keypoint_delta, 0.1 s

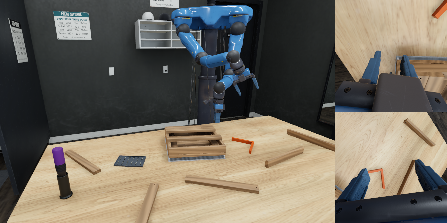R 489 233 1188, 50 87 3, 82 -46 -35, 94. L 327 454 1255, -1 100 0, -8 0 -100, 42. Base. Camera 1317, 0 30 95, 100 1 0

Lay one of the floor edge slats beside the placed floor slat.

R500510500 L500509500500501499500501499 B500500500
